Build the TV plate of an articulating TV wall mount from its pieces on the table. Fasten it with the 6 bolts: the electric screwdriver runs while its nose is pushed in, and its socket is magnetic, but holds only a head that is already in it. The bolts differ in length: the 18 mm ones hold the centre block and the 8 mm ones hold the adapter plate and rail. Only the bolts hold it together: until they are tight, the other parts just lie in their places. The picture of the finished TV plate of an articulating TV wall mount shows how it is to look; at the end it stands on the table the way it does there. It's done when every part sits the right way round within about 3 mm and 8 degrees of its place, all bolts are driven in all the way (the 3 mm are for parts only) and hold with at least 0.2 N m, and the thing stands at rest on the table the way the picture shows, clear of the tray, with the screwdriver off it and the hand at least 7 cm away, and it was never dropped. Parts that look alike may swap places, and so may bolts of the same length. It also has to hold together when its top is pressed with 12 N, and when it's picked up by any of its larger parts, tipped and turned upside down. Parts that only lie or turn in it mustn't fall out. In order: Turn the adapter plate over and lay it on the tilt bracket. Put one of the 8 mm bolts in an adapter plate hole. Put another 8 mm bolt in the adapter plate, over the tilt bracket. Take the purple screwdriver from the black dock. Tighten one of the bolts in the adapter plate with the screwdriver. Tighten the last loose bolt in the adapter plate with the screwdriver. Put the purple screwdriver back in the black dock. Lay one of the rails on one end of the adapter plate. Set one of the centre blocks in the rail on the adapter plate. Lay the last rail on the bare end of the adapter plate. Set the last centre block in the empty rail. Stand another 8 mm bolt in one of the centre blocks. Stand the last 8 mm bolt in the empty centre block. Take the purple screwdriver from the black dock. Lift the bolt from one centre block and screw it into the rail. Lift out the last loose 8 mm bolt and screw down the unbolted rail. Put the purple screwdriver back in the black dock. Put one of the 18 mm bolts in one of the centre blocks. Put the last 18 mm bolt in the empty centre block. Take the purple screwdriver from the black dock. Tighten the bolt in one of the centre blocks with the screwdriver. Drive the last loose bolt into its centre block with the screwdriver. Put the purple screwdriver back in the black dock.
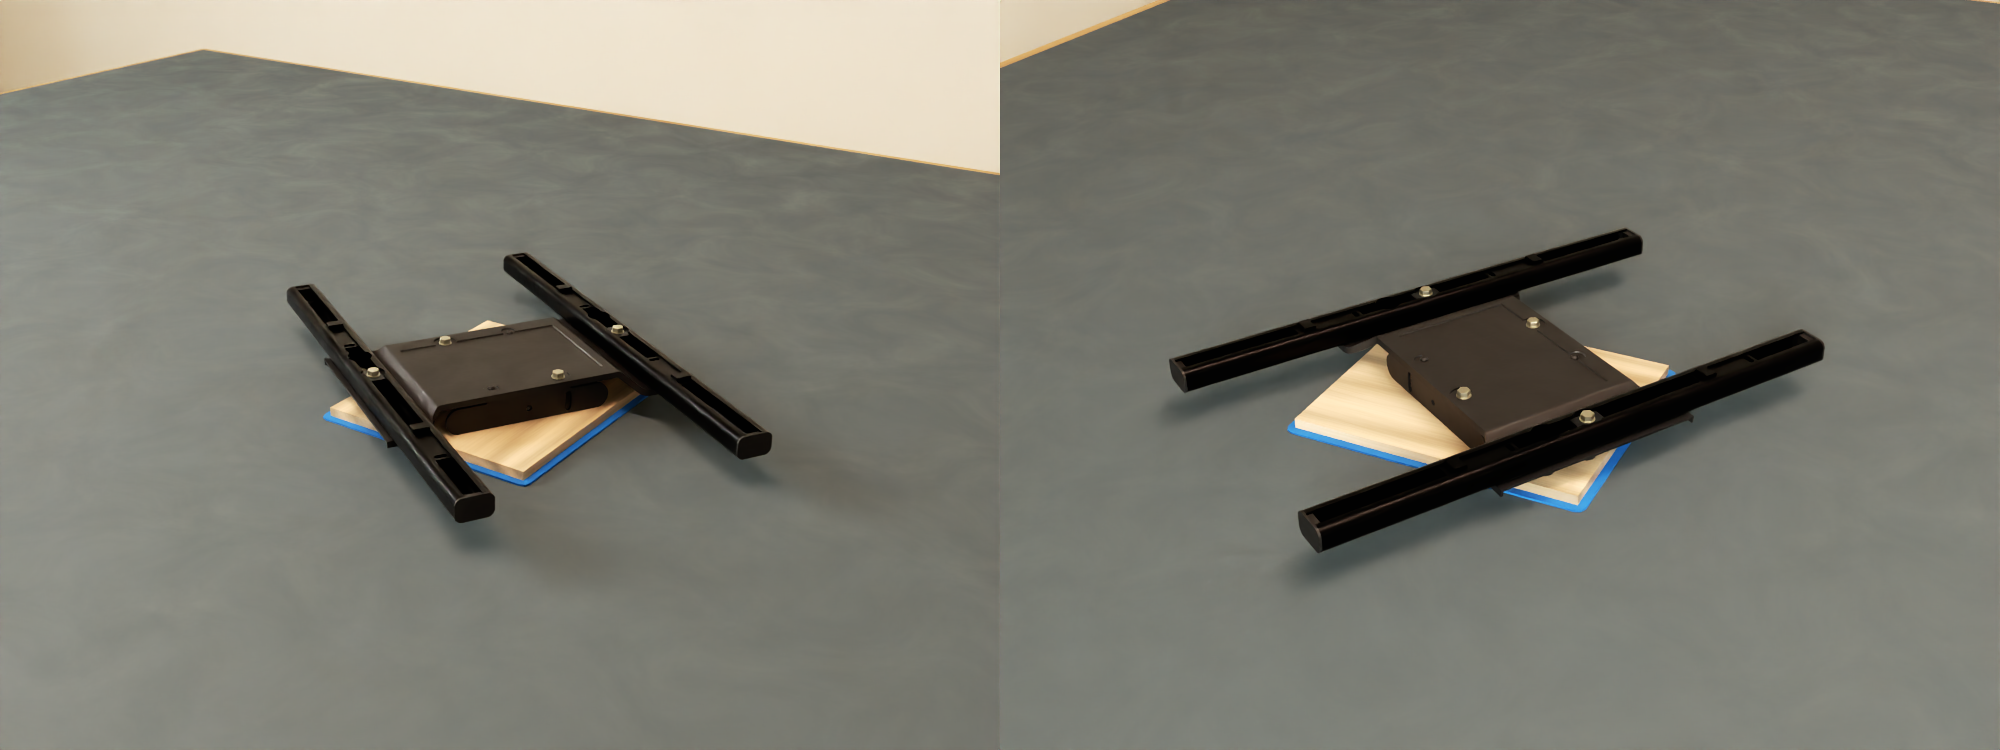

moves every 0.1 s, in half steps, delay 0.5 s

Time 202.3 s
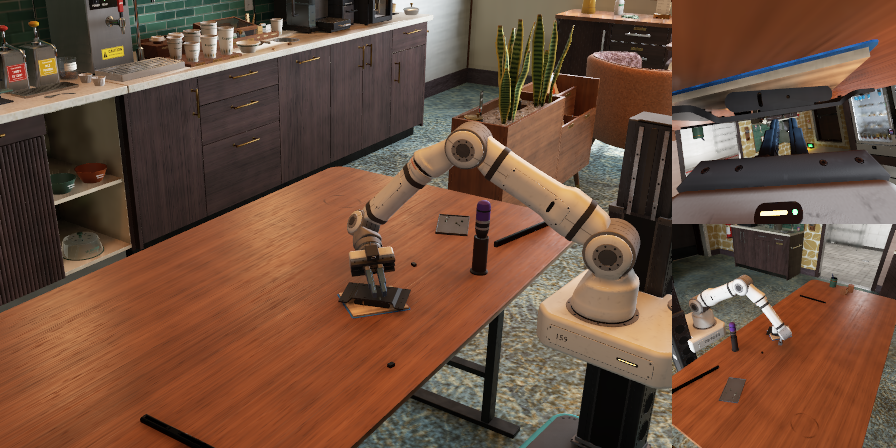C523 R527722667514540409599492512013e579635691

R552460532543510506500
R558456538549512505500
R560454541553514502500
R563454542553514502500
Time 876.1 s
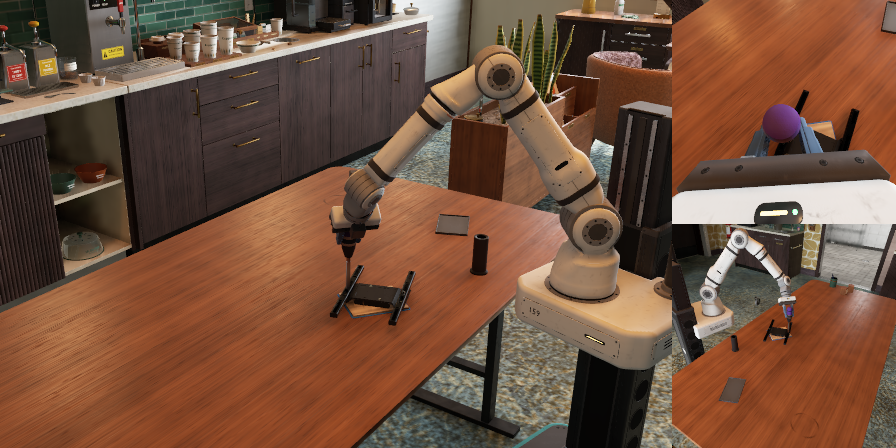C523 R507693683486579559597500523037e583582646

R503502501
R503500501
R503496501
R503494501
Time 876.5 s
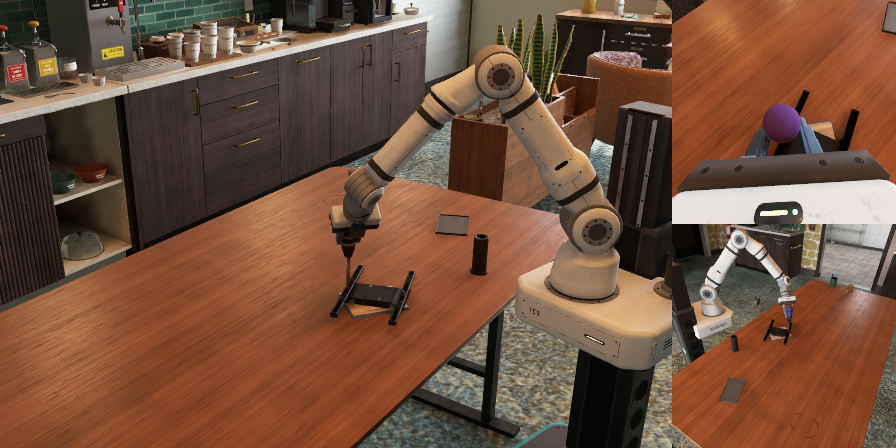C523 R507693683486580559597500524037e583582646

R503492501
hold
hold
hold
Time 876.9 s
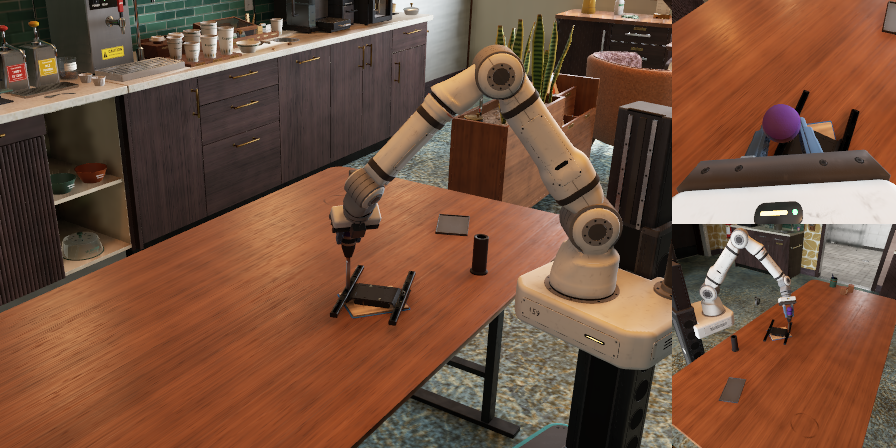C523 R507693683485580559597500524037e583582646

hold
hold
hold
hold
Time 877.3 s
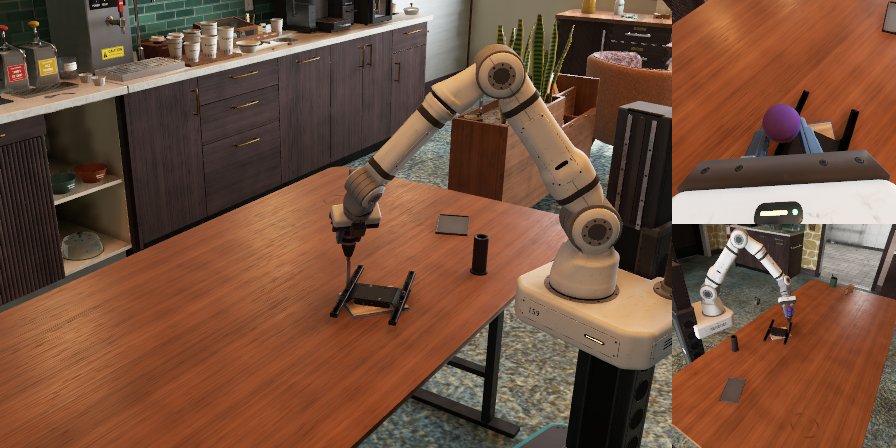C523 R508692683486580559597500524037e584582647

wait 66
R500492500
R502486499
R506480498
R514478495
R530476491501502502500
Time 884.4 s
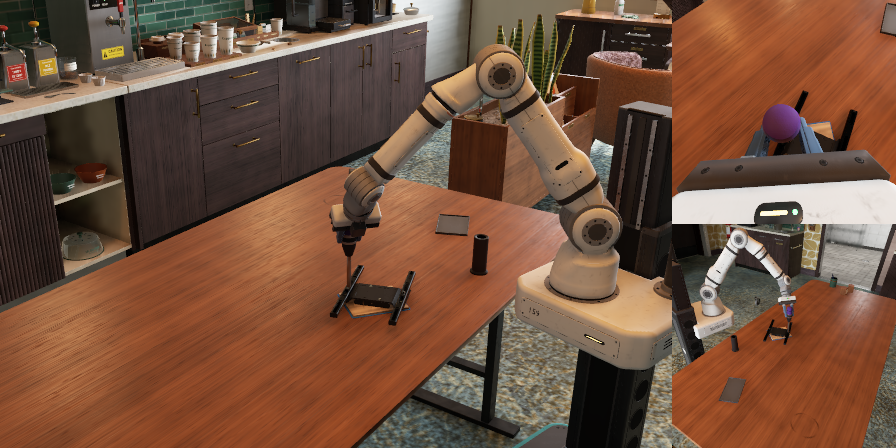C523 R508692683486580559597499524037e584582646

R548478489
R565480484500504500500
R578482483499506498500
R586486480500506500500
